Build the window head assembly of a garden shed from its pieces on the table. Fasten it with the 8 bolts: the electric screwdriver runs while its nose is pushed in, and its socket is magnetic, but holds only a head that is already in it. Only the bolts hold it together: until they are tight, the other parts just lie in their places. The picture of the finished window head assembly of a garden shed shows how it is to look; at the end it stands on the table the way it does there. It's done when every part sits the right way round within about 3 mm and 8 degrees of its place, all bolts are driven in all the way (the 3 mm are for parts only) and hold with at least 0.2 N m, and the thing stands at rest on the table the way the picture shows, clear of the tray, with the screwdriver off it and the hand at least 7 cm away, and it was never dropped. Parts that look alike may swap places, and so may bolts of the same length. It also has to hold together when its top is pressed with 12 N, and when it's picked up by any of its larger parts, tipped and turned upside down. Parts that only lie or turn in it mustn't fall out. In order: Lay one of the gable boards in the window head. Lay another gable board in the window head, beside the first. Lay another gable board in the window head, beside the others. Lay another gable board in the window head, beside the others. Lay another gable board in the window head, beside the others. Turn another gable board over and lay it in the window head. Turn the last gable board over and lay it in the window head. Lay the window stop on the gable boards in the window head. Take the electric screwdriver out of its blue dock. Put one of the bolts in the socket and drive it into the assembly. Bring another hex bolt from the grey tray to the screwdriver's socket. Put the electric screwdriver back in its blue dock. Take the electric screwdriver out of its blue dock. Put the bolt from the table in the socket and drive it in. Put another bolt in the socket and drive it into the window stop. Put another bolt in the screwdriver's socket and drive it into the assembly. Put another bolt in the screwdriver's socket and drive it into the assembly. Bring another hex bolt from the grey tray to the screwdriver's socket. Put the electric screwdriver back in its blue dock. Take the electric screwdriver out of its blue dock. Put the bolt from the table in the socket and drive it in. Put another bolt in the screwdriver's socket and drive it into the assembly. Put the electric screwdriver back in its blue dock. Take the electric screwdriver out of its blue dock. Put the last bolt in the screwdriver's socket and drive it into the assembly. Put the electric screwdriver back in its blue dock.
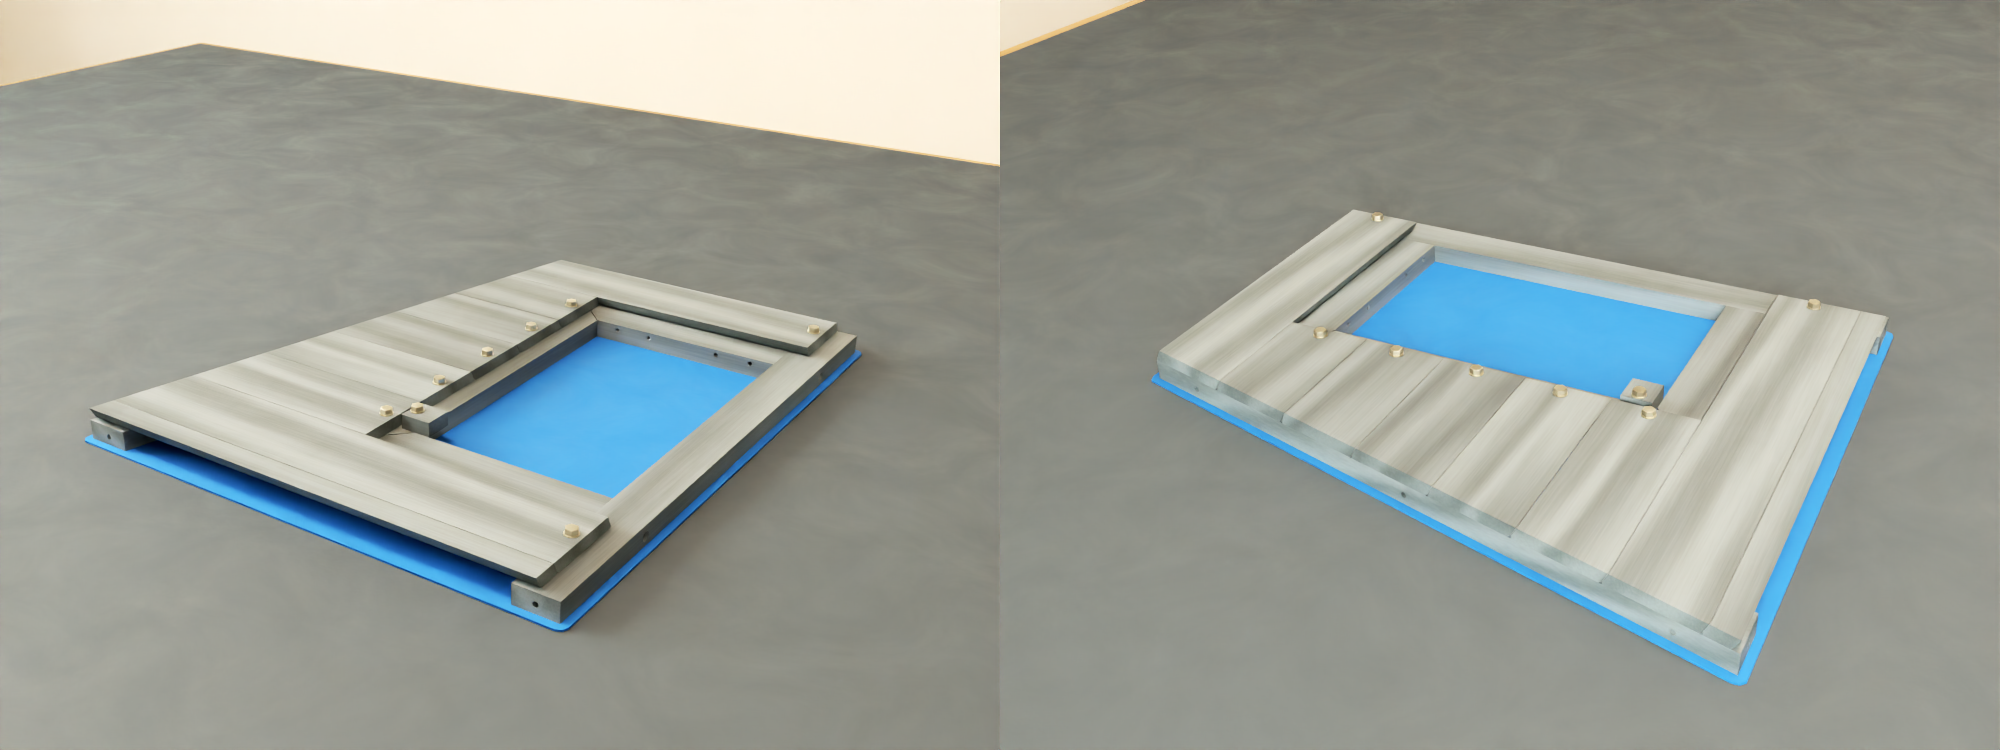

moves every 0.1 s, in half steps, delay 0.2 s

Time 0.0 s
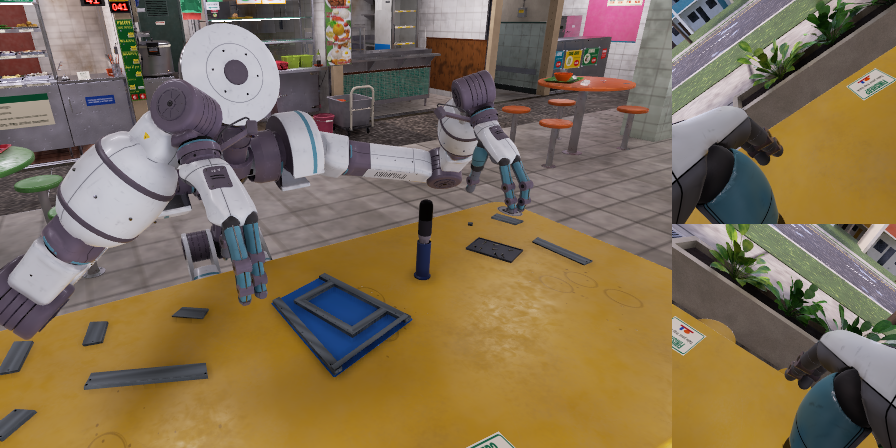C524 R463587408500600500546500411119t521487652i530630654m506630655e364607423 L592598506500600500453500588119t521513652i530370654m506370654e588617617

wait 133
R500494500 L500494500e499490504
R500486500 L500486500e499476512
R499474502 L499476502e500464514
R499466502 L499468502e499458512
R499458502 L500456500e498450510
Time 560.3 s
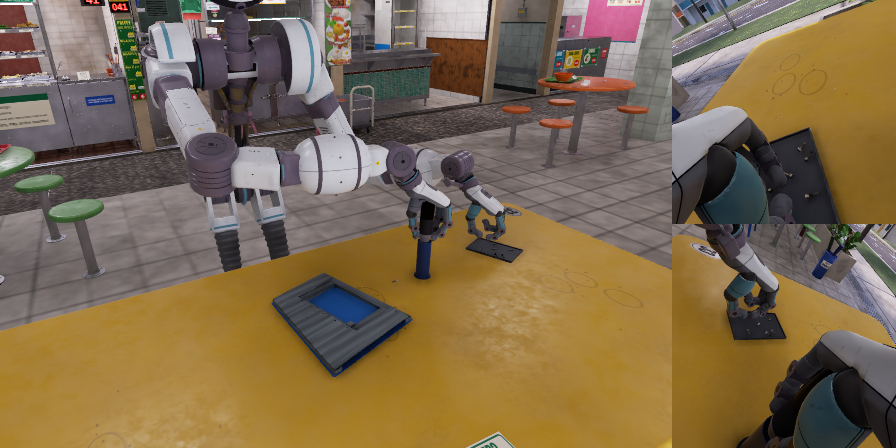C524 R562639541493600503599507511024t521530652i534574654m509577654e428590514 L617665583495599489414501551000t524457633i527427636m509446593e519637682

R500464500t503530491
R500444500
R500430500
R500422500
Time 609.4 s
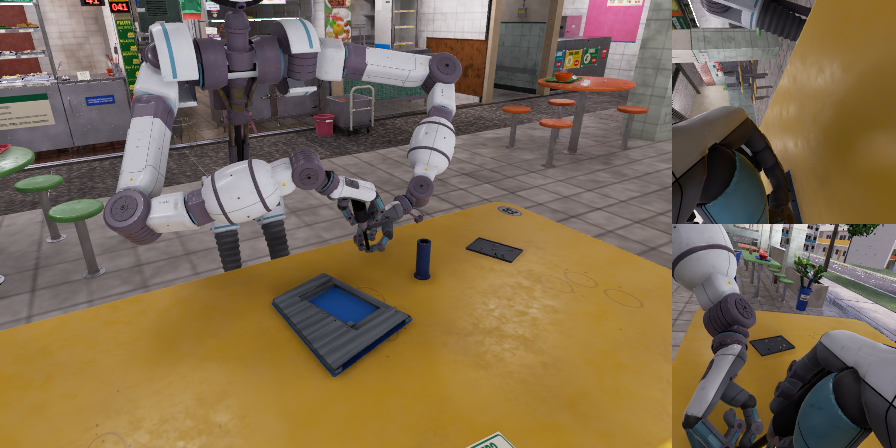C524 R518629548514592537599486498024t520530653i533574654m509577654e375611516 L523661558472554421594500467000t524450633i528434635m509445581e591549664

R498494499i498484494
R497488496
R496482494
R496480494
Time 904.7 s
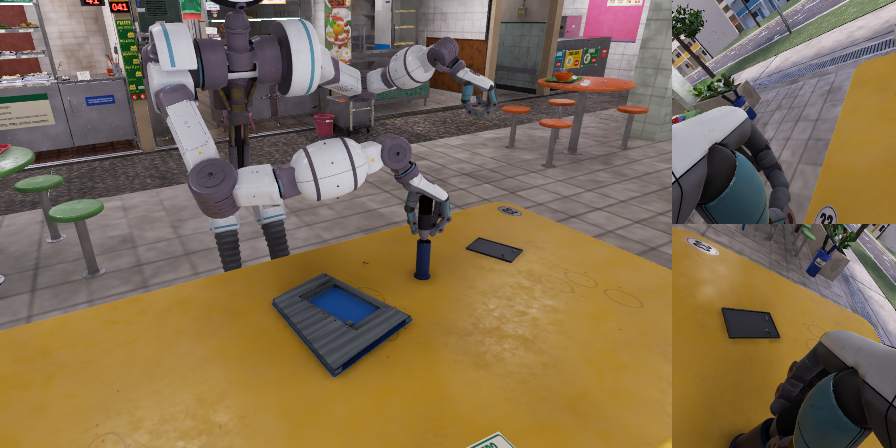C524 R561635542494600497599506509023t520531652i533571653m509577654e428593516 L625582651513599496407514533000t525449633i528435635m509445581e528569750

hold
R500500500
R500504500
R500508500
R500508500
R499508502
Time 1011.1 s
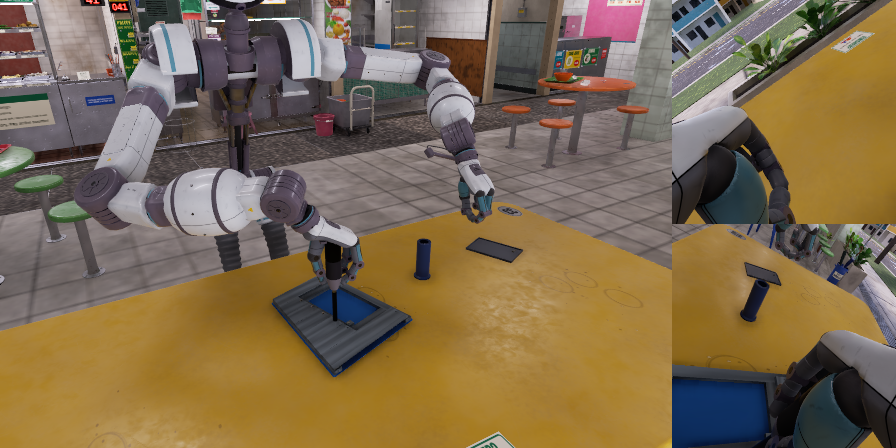C524 R498637485496600503597503526022t521531652i533569653m508577654e369593503 L591630547501600494469506595000t524450633i528434635m509445581e587547686

L445458485497536501500
L447462486497538501500
L446466488497538501500
Rt503531490 L444472491495538502500
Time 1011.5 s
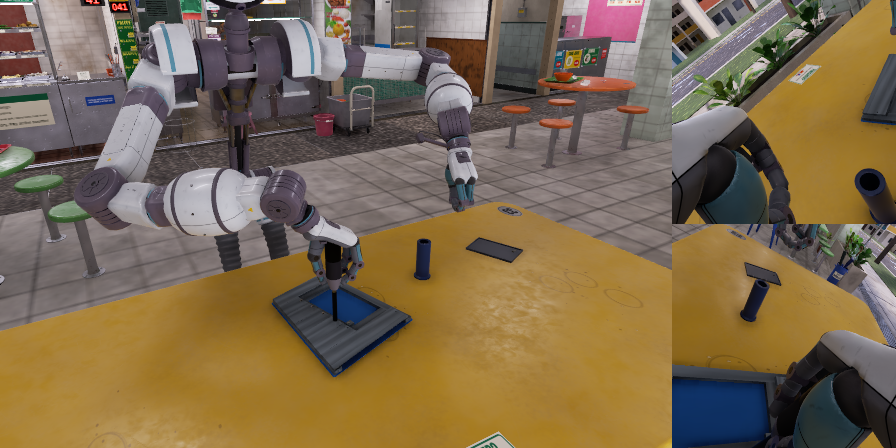C524 R498637485496600503597503526022t521531652i533569653m508577654e369593503 L580622545500600493493507599000t524450633i528434635m509445581e588545686

L446476492495538502500
L450482494496536500500
L452486495493536501500
L453494498491538500500
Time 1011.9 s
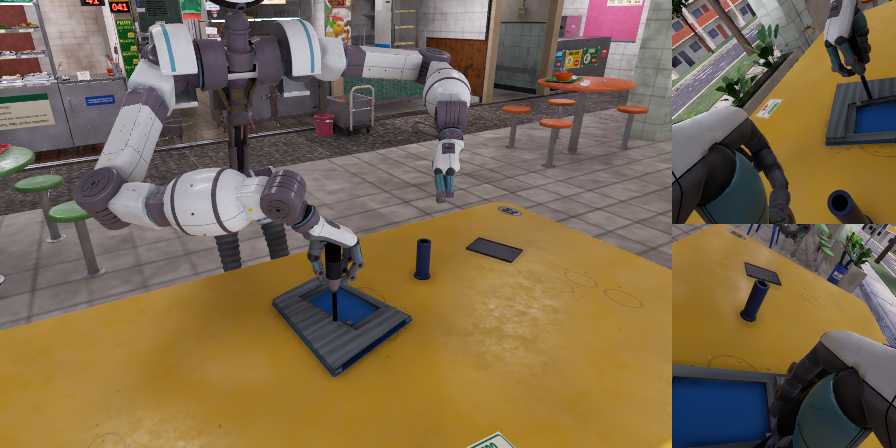C524 R498637485496600503597503526022t521531652i533569653m508577654e369593503 L568616544499599489521511597000t524450633i528434635m509445581e588545685

L453500500491538500500
L453506502491536500500
L455508506489534499500e501504494
Ri498492497 L458516509487534499500
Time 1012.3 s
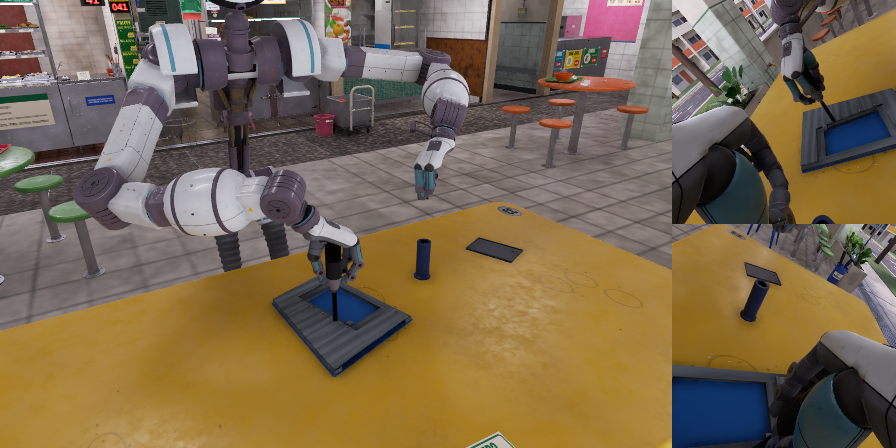C524 R498637485496600503597503526022t521531652i533569653m508577654e369593503 L558615544496598483547517586000t524450633i528434635m509445581e588547684

L464520510487536499500
L465530512488536497500
L470534512486534496500
L472538513484534497500
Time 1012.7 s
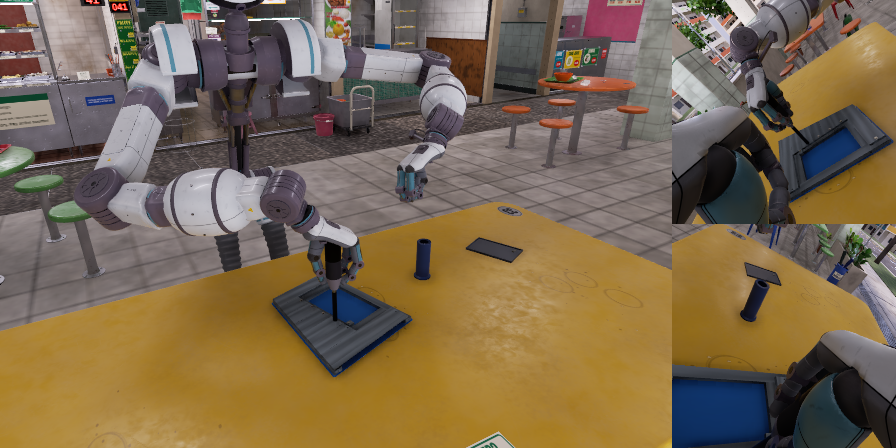C524 R498637485496600504597503526022t521531652i533569653m508577654e369593503 L548620547493596474571524566000t524450633i528434635m509445581e588548684

L472540513484532497500
L473546516482532496500
L474550517481532493500
Ri499492497m499481491 L474552517481530493500
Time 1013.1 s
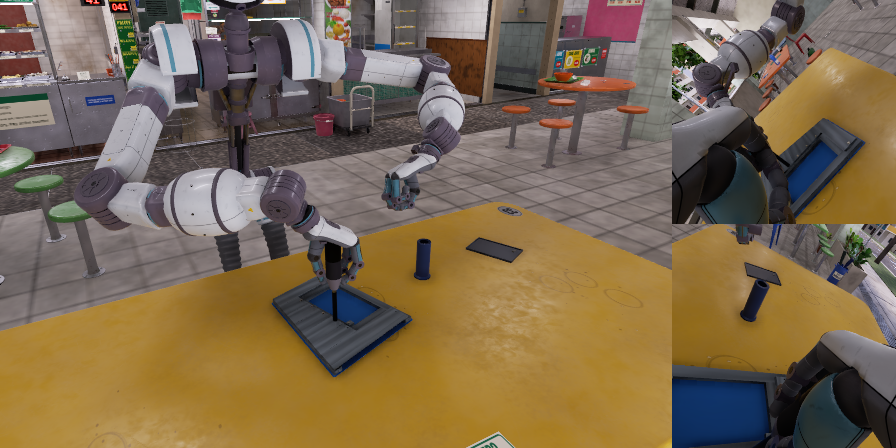C524 R498637485496600504597503526022t521531652i533569653m508577654e369593503 L542627549488593464584528546000t524450633i528434635m509445581e587553684

L477554516479530492500
L479554517479530492500
L479554517477528492500e494524499
L479554517476526491500
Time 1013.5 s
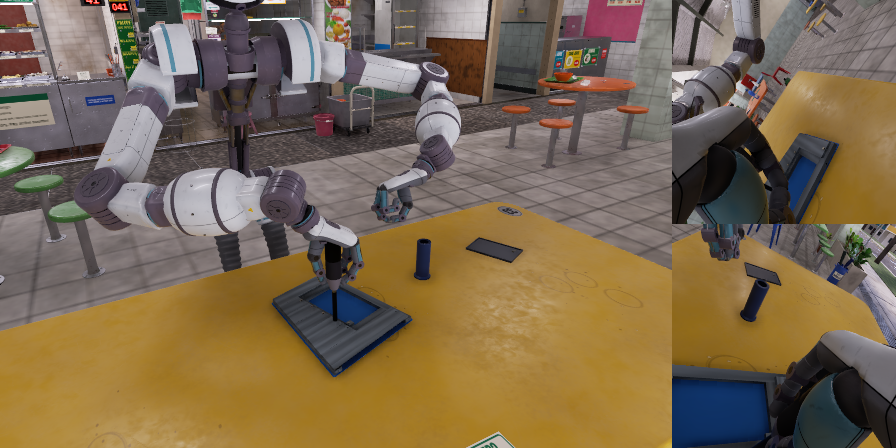C524 R498637485496600503597503526022t521531652i534569653m508577654e369593503 L536638553484587453593529521000t524450633i528434635m509445581e585560684

L482554516476526489500
L482554516476526489500i500501500
L482552514474524490500
L481548513474522490500
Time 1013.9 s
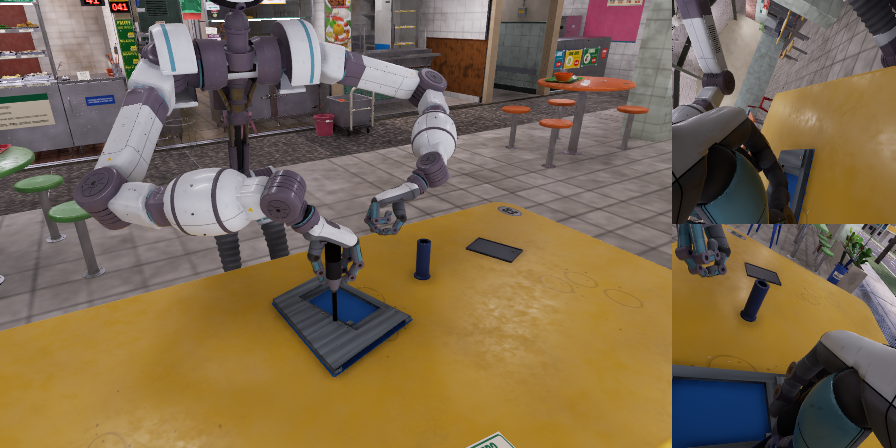C524 R498637485496600503596503526022t521531652i534569653m508577654e369593503 L531651557479577440597522494000t524450633i528434635m509445581e584566684

L477540511473520487500
L479534508473520487500
R498518499 L480528506473518487500e491518505
L480520504475516488500
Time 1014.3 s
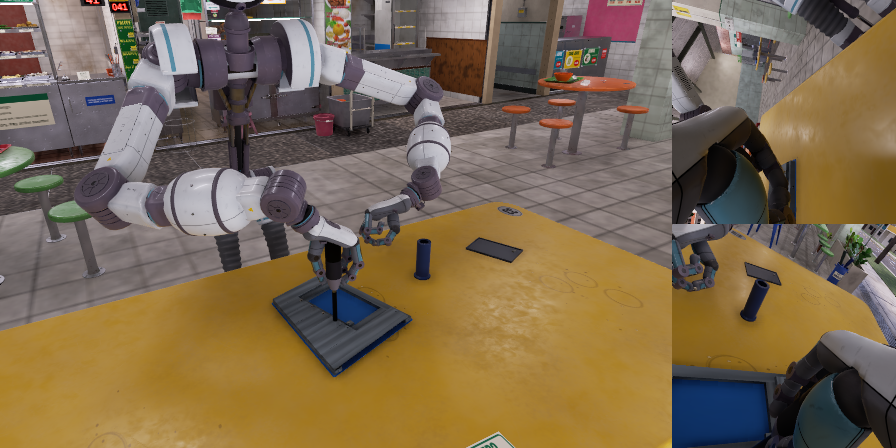C524 R498637485496600503596503526022t521531652i534569653m508577654e369593503 L527658558475566429597512477000t524450633i528434635m509445581e581572686

L481514502477512492500
L487506500485508495500e488520512
L491504500493504497500
hold
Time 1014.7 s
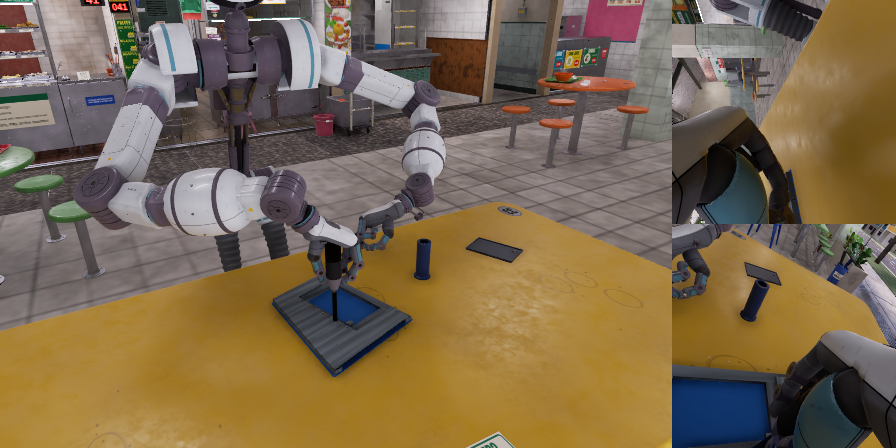C524 R498637485496600504597503526022t521531652i534569653m508577654e369593503 L523660559472555422594501467000t524450633i528434635m509445581e579576688

hold
Rt502531490
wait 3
R498514499
R498512499
R498508499500494500500
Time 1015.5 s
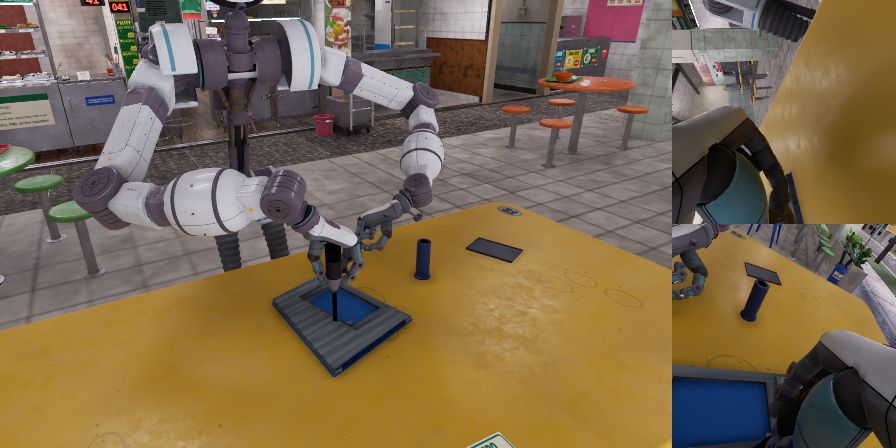C524 R498637485496600503597503526022t521531652i534569653m508577654e369593503 L522660559472555421594500466000t524450633i528434635m509445581e578576688

R498504499500490500500
R500502500503488499500
R498502499503488499500
R500500500500492500500
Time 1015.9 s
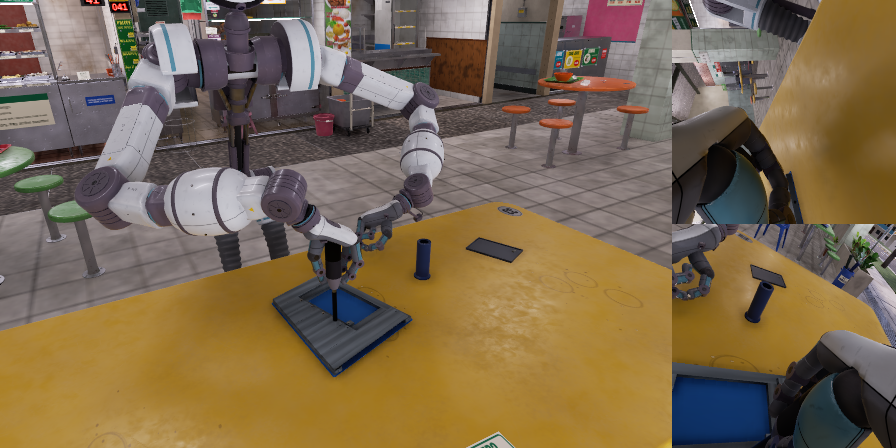C524 R498637485496600504594503533022t521531652i534569653m508577654e370592502 L522660559472555421594500466000t524450633i528434635m509445581e578576688

R499498502
R500494500500502500500
R500492500501506498500
R500492500
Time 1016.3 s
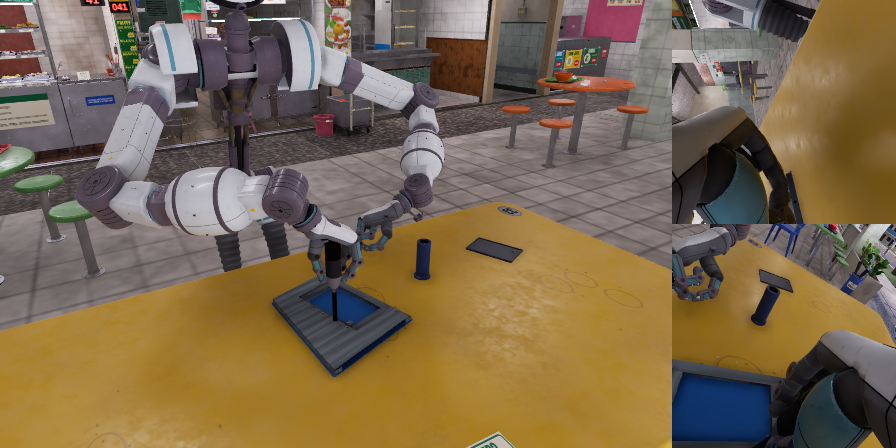C524 R498636485495600503594503534022t521531652i534569653m508577654e370592502 L522660559472555421594500466000t524450633i528434635m509445581e578576688

Ri498493497
hold
hold
hold
